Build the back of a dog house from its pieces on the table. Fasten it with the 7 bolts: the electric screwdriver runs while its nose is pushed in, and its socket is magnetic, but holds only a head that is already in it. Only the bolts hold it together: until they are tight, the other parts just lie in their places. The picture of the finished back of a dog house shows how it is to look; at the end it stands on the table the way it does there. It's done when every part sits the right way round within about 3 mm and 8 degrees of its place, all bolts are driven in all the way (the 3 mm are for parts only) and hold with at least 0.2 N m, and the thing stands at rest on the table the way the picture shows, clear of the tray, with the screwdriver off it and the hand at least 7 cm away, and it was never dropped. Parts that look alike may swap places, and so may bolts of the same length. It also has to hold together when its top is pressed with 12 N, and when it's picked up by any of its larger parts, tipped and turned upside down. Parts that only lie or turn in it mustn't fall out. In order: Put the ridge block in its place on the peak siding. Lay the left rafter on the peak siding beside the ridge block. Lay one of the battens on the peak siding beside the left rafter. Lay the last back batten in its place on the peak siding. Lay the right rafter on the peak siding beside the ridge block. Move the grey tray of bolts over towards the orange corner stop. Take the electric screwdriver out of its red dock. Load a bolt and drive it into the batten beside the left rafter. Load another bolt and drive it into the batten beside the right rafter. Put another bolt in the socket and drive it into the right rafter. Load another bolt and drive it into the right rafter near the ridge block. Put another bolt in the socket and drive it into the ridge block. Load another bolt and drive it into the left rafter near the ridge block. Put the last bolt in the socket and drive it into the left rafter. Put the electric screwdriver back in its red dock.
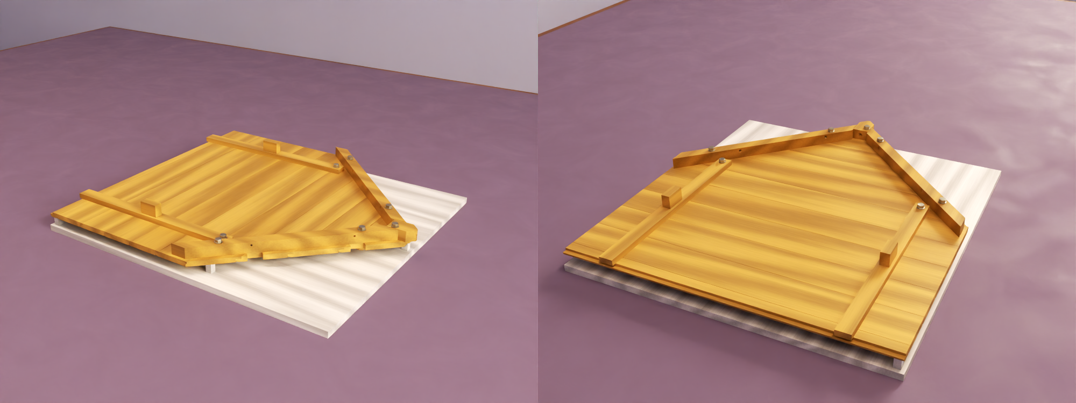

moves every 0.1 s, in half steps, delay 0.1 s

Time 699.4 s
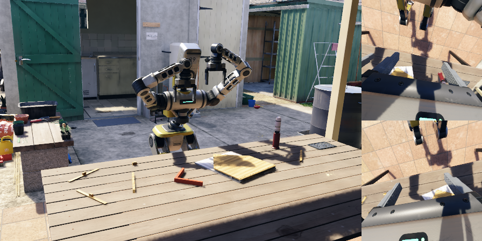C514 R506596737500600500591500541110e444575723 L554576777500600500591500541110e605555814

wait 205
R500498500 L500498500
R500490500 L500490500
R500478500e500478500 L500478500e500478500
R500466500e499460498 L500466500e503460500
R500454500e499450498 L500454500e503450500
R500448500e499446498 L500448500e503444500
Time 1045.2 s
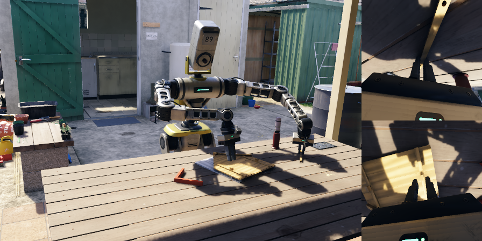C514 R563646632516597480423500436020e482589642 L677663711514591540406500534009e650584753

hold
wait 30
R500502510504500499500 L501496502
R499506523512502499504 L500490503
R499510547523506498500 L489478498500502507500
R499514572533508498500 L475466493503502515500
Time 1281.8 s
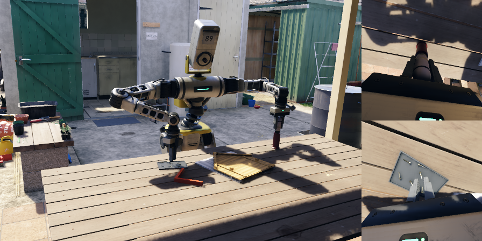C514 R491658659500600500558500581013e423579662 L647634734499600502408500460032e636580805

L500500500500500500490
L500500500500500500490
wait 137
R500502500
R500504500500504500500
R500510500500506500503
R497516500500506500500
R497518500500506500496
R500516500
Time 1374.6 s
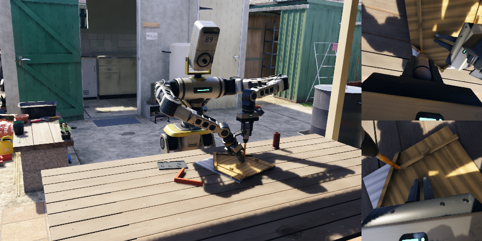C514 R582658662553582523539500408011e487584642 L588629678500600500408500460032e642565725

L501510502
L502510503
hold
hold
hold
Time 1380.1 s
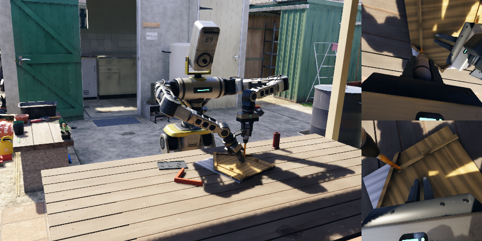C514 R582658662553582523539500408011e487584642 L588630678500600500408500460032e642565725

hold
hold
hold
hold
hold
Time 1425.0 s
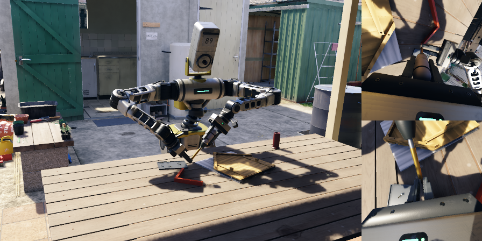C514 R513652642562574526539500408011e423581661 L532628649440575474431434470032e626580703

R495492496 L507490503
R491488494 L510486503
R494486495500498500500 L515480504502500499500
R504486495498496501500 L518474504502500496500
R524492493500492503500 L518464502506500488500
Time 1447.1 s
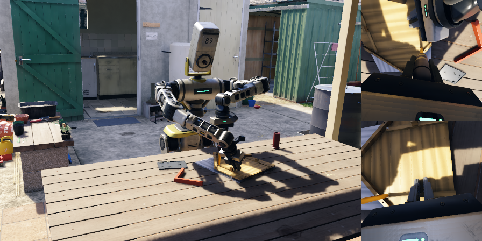C514 R571658634538582543575500433011e490590643 L550630647500600500408500460032e605564692

hold
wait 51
L500506500
L500500500
L500494500
L501484502
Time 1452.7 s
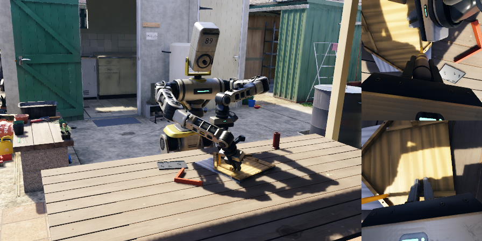C514 R571658634538582543575500433011e490590643 L550629647500600500408500460032e605563692

R499502498 L501468502
R497496500 L500452500
R493484497500502500500 L497452500
R487470492498508501500 L497458500
R474462487495516503500e460456489 L497470500
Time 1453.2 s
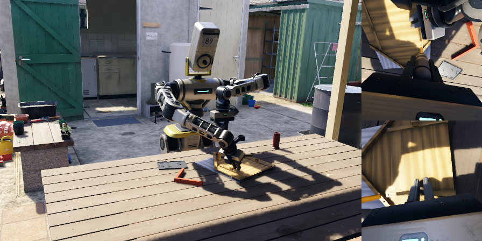C514 R571657634538582543574500433011e489589643 L550620647500600500408500460032e605559693

R457462481493524507500 L500482500
R440464474491534511500 L500492500
R426470472490540514504
R419476479492540516500
R416482489493540515497
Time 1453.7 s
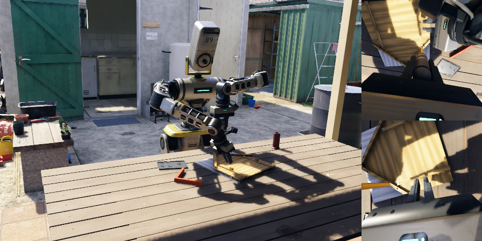C514 R557647628540588526554500416015e472575641 L550616647500600500408500460032e604556693

R413486495494540516500e432446519
R413490505496540518500
R417494515497540517500e437470522
R420500525497540517500e432496521
R420508532500540517500e431516524
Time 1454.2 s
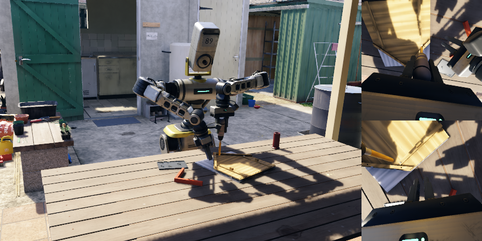C514 R534643628533594506518500402012e453562646 L550616647500600500408500460032e604557694

R422514538500542517500
R426516545501542519500e447520523
R431518551503540518500
R438524558506540518500e467520516
R447528564507542517500e475526513
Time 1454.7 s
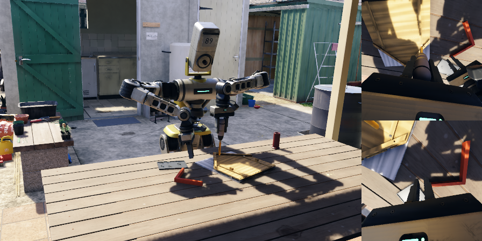C514 R512647640517598496479500402012e436566652 L550616647500600500408500460032e604557694

R451530566507542517500
R455532564508538514500
R468532555506532513500e491526501
R480528541506522508500
R491518521503512505500
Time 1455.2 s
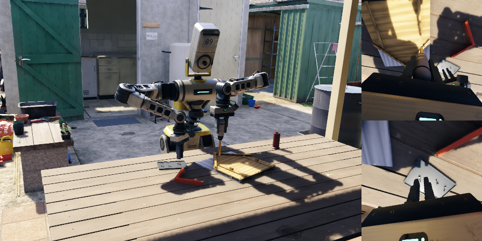C514 R499656658501600499444500417012e431574655 L550616647500600500408500460032e604558694

R494510509
hold
hold
hold
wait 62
R500504500
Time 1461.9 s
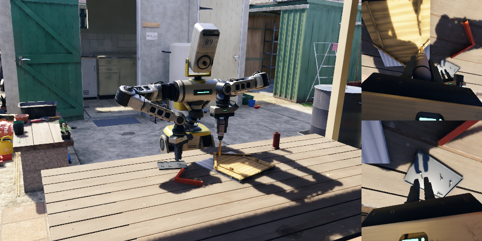C514 R498658660500600500441500419012e432575655 L550616647500600500408500460032e604558694

R500508500500502500503
R500510500
R500514500500500500496
R500518500e500518500
R498518501 Le500500500
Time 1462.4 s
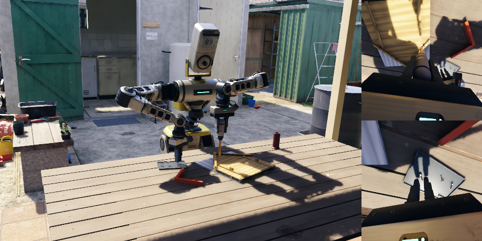C514 R498661660500600500440500420011e432576654 L550616647500600500408500460032e604558694

R497512500e497514502
R499510498 Le500496500
R500510500e498510501
Le502494499
R500502503e498506501
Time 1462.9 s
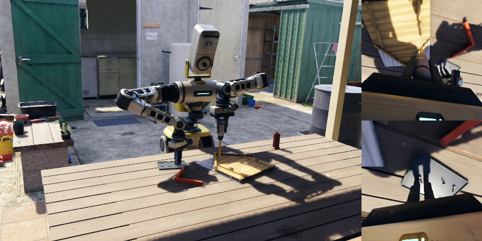C514 R498664659500600500440500420011e432579654 L550616647500600500408500460032e604559694

R500504500
R498502501500500500489
hold
hold
hold
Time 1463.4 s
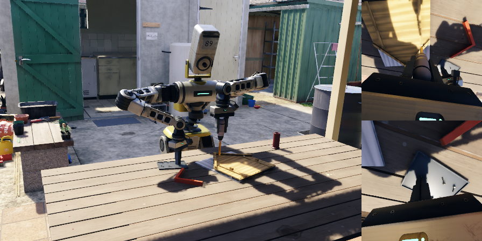C514 R498664659500600500440500420002e432580654 L550616647500600500408500460032e604559694

hold
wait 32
R500500500 L498500501498500504500
R500494500 L494502502495500511500
R500484497499496498500 L487508506492500523500
R501474494497492495500 L480514509485500535500
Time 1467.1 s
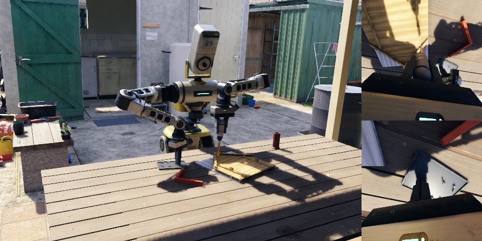C514 R498663659500600500441500419002e432580654 L549617647494600497408493460032e606559695

R506470488495484489500 L472520512479500547500
R512468482490472483500 L466522514476500556500
R516470474488462476500 L464520515478500555500
R520472469489456471500 L466520512482500547500
R520476466491452467500 L470520506487500534500
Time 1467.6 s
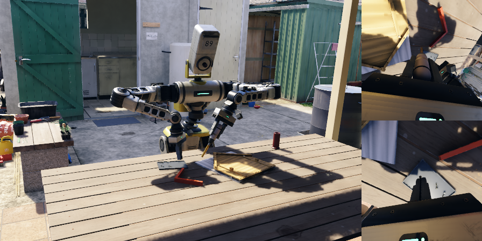C514 R501655654517598495463501407002e424578661 L540623651451584478423446466032e625573703

R521480463492450464500 L478520501492500520500
R522486465495450465500 L485516496495500511500
R523494467497450465500 L492510496
R522500469500452466500 L496506498
R520504476504454468500 L498502501
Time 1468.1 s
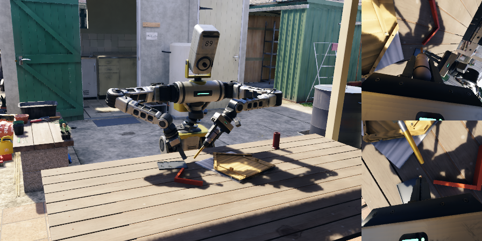C514 R507651645549587506510502400002e417580668 L536627650439575474431434470032e628582706

R520506486505460472500
R520506493504468478500
R518504497501478484500e521502478
R513504501501488492500
R508504501
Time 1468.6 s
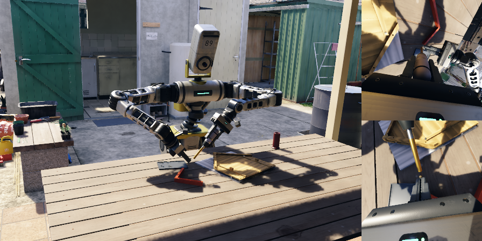C514 R512652642562575525538500408002e422583663 L536627650440575474431434470032e628582706

hold
hold
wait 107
L497498500
L493498500
L493498500
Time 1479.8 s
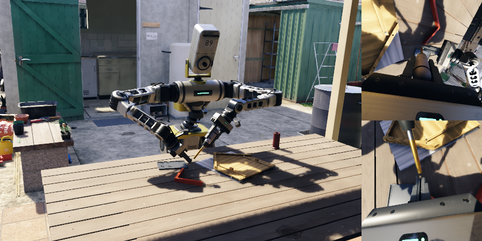C514 R513653642562574526539500408002e423583662 L535627650440575474431434470032e628582705

L496500501
L496500501
L494502499
hold
L498502501
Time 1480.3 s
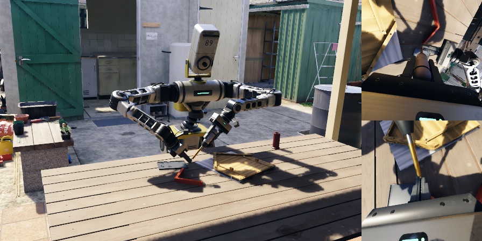C514 R513653642562574526539500408002e423583662 L534628650440575474431434470032e627582704

L498500501
L497500500
L496498498
L496498498
R501496502 L496498498
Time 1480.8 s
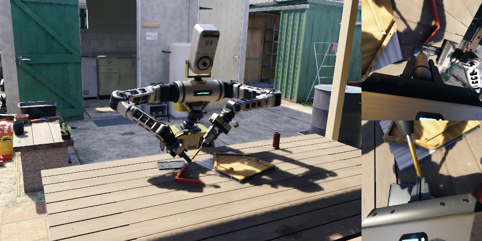C514 R513653642561575526539500408002e423583662 L533628650440575474431434470032e626582704

L495498496
hold
L497502500
L500504500
hold
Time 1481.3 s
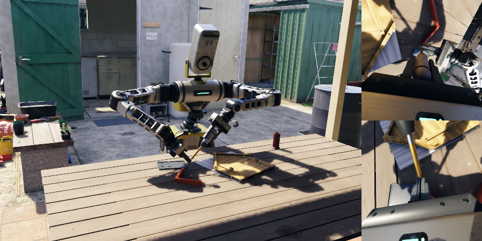C514 R512653642561575526539500408002e423583662 L533627650440575474431434470032e626582704

L500506500
L500506500
hold
L499502498
R503496500
hold
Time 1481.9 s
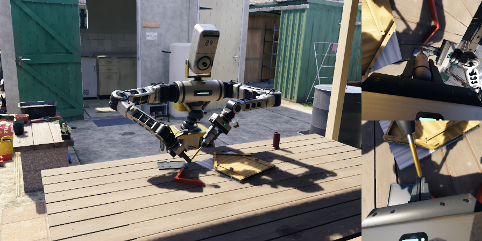C514 R512653642561575526539500408002e423583662 L533628650439575474431434470032e626583704

hold
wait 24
L497502500488516494500
L494502499460548482500
L493502497440574474500
L493500500434582473500
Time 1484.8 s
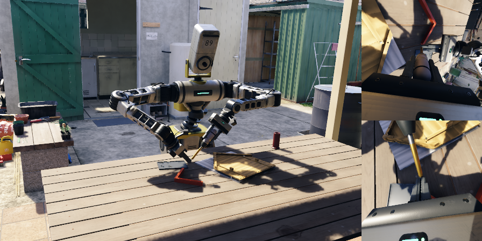C514 R512653642561575526539500408002e423583662 L533628649440575473422438501032e626583704

L493500505434582473500
L495500506433584471500
L493502505433584471500
L493502505433584471500
L493502505447568477500e498496497
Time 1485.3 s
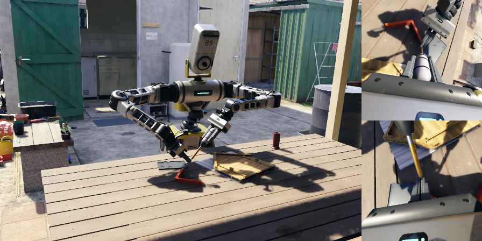C514 R512653642561575526539500408001e423583662 L532627650439575473447487584032e626584704

Re500500500 L495502503472534488500
L497502502493510497500
L498502501
hold
hold
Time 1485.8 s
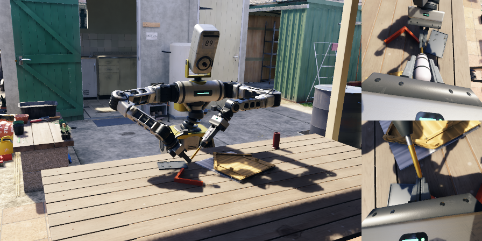C514 R512653642561575526539500408002e423583662 L531627650439575473467507594032e626583704

hold
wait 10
L498502501503498500500
L499502498523472508500
L500502497549440521500
L500502497563422527500
